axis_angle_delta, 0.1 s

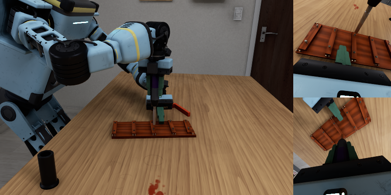R 510 -238 165, 0 1 -100, 98 -20 0, 30. L 532 -165 23, 17 -85 -50, -98 -19 -1, 0. Base. Camera 581 -1079 431, -11 94 -32, 99 12 1

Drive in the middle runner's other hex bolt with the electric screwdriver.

right position: 0.0 -0.4 -0.1; rotation: 0.45 0.88 -0.16 0.1; gripper: 0.0
left position: -0.1 0.3 -1.6; rotation: 0.92 0.38 -0.05 2.1; gripper: 0.0
